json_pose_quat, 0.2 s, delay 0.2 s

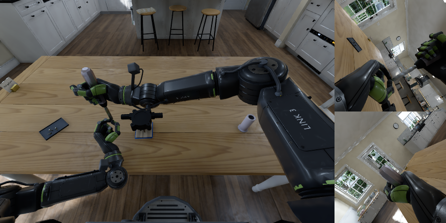R 380 276 318, -59 81 -1, 81 59 6, 0, tips 35 65 102, 20 39 67, 5 38 67, -10 33 62, -22 32 59. L 428 221 154, 95 -25 20, -25 -97 -4, 0, tips 17 -41 105, 19 -54 107, 7 -45 63, -10 -43 56, -22 -42 51. Base. Head 0 50. Camera 100 2 594, 64 0 -77, 0 -100 0
{"right": {"position": [0.380, 0.276, 0.318], "rotation": [0.619, -0.305, -0.640, -0.338], "gripper": 0.000, "thumb": [0.035, 0.065, 0.102], "index": [0.020, 0.039, 0.067], "middle": [0.005, 0.038, 0.067], "ring": [-0.010, 0.033, 0.062], "little": [-0.022, 0.032, 0.059]}, "left": {"position": [0.428, 0.221, 0.154], "rotation": [0.086, 0.627, -0.095, 0.769], "gripper": 0.000, "thumb": [0.017, -0.041, 0.105], "index": [0.019, -0.054, 0.107], "middle": [0.007, -0.045, 0.063], "ring": [-0.010, -0.043, 0.056], "little": [-0.022, -0.042, 0.051]}, "base": [0.000, 0.000, 0.000], "head": [0.000, 0.871]}

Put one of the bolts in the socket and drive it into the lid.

{"right": {"position": [0.381, 0.275, 0.315], "rotation": [0.619, -0.307, -0.640, -0.337], "thumb": [0.034, 0.069, 0.099], "index": [0.021, 0.044, 0.057], "middle": [0.006, 0.045, 0.055], "ring": [-0.010, 0.044, 0.053], "little": [-0.023, 0.041, 0.048]}, "left": {"position": [0.429, 0.221, 0.155], "rotation": [0.088, 0.626, -0.095, 0.769], "gripper": 0.001, "thumb": [0.020, -0.057, 0.095], "index": [0.023, -0.037, 0.093], "little": [-0.021, -0.042, 0.050]}}
